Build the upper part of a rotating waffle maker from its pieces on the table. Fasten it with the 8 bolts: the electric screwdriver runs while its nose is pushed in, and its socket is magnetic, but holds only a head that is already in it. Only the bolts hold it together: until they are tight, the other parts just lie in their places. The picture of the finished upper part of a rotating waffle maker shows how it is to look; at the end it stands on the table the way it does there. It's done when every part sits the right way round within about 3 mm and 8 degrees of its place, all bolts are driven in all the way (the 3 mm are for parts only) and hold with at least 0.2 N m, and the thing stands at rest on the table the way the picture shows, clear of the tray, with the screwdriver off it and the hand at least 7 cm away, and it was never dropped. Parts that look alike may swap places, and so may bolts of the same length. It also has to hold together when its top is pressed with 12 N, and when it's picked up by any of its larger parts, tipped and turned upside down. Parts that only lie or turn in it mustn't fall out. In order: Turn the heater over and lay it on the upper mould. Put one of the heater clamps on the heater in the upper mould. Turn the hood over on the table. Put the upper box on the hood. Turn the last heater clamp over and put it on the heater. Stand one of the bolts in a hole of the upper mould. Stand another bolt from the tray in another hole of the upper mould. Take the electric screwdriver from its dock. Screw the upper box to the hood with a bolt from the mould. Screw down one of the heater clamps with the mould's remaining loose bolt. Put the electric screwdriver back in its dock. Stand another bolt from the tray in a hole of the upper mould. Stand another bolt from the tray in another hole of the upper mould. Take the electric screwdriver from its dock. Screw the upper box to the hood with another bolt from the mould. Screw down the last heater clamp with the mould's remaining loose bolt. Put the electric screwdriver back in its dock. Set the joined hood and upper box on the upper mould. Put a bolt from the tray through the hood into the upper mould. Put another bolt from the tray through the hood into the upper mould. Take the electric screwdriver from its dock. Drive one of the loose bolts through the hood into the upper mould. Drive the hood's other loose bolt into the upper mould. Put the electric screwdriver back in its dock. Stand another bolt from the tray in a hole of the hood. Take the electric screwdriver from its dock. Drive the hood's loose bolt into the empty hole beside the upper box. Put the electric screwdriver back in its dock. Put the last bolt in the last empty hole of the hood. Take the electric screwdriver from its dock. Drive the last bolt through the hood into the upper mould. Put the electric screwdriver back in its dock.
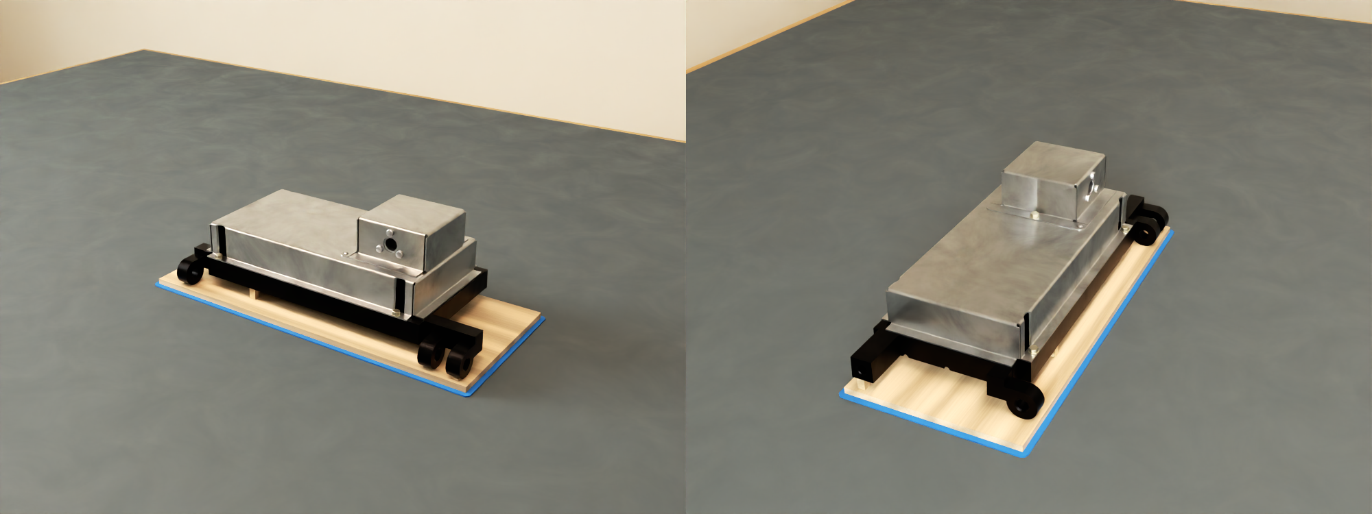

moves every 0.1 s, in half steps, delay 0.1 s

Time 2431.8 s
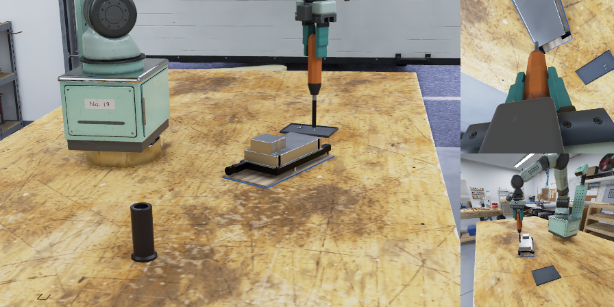C518 R553582684500600500452500588032e486485712

R511514499500530500500
R507512498500520500500
R504508498500512500500
hold
hold
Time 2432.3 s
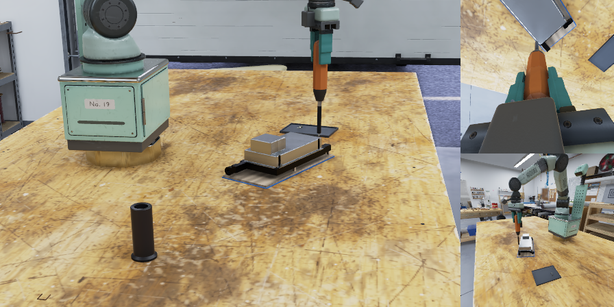C518 R555585684500600500467500595032e489488713

hold
hold
hold
hold
hold
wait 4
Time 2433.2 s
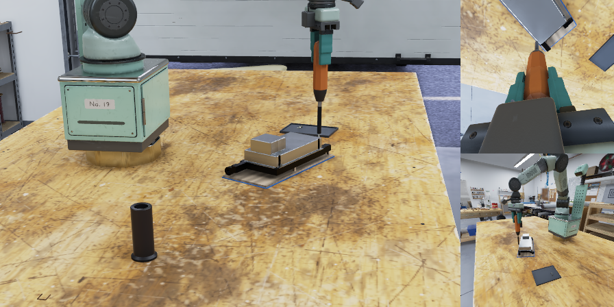C518 R555585684500600500467500594032e489488713

hold
hold
hold
hold
hold
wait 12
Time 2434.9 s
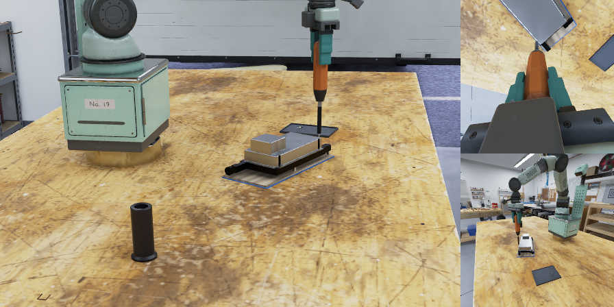C518 R555585684500600500467500594032e489488713

hold
hold
hold
hold
hold
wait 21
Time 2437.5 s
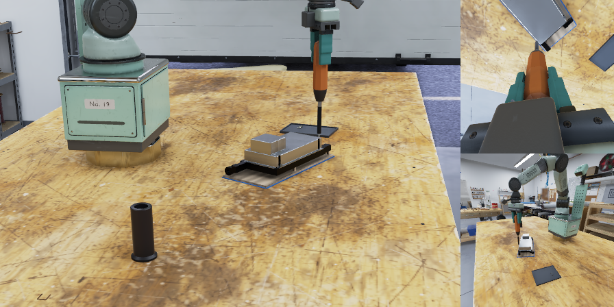C518 R555585684500600500467500594032e489488713

hold
hold
hold
hold
hold
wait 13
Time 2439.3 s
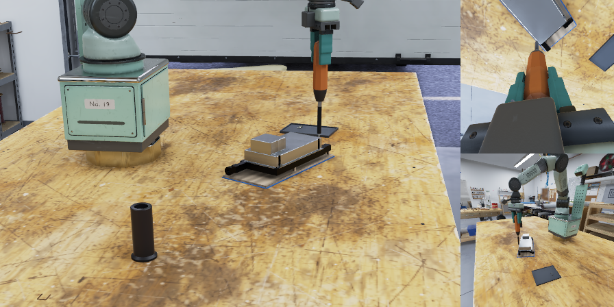C518 R555585684500600500467500594032e489488713

hold
hold
hold
hold
hold
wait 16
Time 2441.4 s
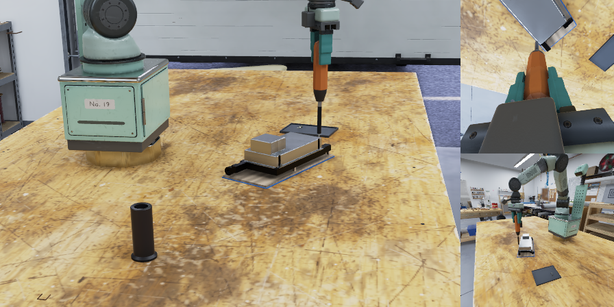C518 R555585684500600500467500594032e489488713

hold
hold
hold
hold
hold
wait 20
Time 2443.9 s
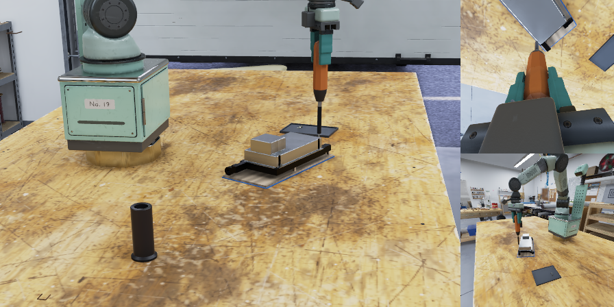C518 R555585684500600500467500594032e489488713

hold
hold
hold
hold
hold
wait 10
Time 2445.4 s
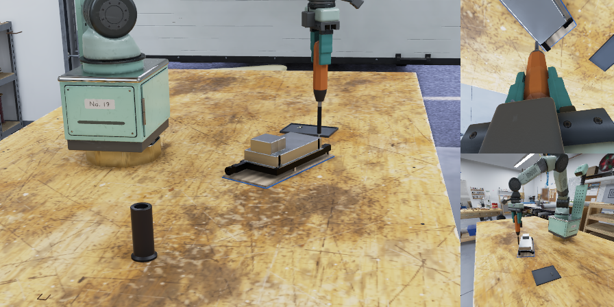C518 R555585684500600500467500594032e489488713

hold
hold
hold
hold
hold
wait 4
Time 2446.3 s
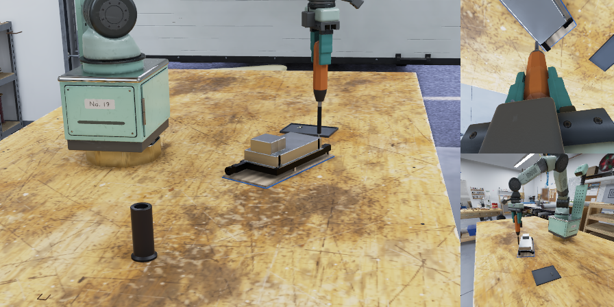C518 R555585684500600500467500594032e489488713

hold
hold
hold
hold
hold
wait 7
